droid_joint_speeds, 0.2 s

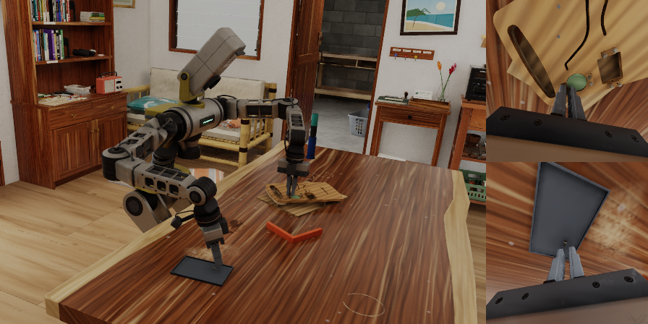R joints 48 81 -49 82 -86 77 140, 429 -510 34, 19 15 -97, -61 79 0, 10. L joints 97 19 -102 89 -82 76 160, 460 30 51, 1 -7 -100, 100 4 0, 6. Torso joints 284. Base. Camera 888 -1469 669, -37 88 -31, 91 41 6

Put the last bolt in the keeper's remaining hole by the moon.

[-0.02, 0.01, -0.01, 0.02, -0.01, -0.04, 0.10, 0.91, 0.00, 0.00, 0.00, 0.00, 0.00, 0.00, 0.00, 1.00, 0.000, 0.000, 0.000, 0.00]
